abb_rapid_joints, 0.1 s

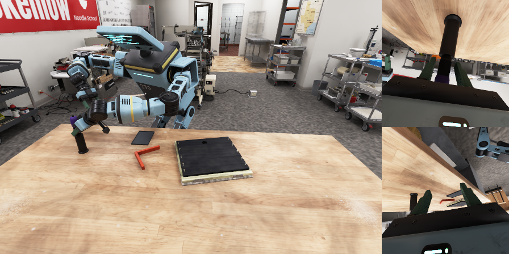R joints -40 117 62 121 -60 47 131, 438 -180 114, 0 62 -79, -100 0 0, 70. L joints 109 28 -78 71 -70 52 136, 667 44 124, 19 -74 -64, 97 26 0, 46. Torso joints 339. Base. Camera 1051 961 594, -73 -49 -47, -56 83 1
T_ROB_R: MoveAbsJ [-39.7,116.7,61.8,121.1,-60.3,46.8,131.5], vmax, fine, tool0;
T_ROB_R: g_MoveTo 69.8;
T_ROB_L: MoveAbsJ [109.3,28.0,-77.6,71.3,-70.3,52.3,136.5], vmax, fine, tool0;
T_ROB_L: g_MoveTo 46.1;
Set_torso [338.6];
Set_base [0.0,0.0,0.0];

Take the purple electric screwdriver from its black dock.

T_ROB_L: MoveAbsJ [109.4,27.0,-77.9,70.7,-70.7,51.8,137.0], vmax, fine, tool0;
Set_base [-0.2,0.2,0.0];
